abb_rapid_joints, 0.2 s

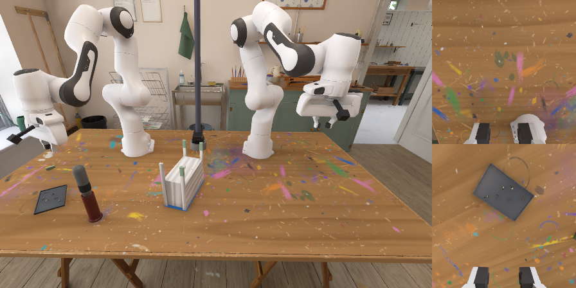R joints -14 -17 -15 158 -7 35 3, 414 -541 212, 7 -3 -100, -43 -90 0, 30. L joints -45 -30 23 146 13 62 -31, 430 491 330, 1 0 -100, 0 -100 0, 27. Camera 1107 108 591, -89 0 -45, -1 100 1
T_ROB_R: MoveAbsJ [-13.6,-16.8,-14.6,157.7,-6.8,34.6,2.8], vmax, fine, tool0;
T_ROB_R: g_MoveTo 30.0;
T_ROB_L: MoveAbsJ [-44.6,-29.7,23.2,146.3,13.4,61.8,-30.5], vmax, fine, tool0;
T_ROB_L: g_MoveTo 27.3;

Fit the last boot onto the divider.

T_ROB_R: MoveAbsJ [-18.1,-15.9,-18.0,160.6,-8.9,29.5,2.5], vmax, fine, tool0;
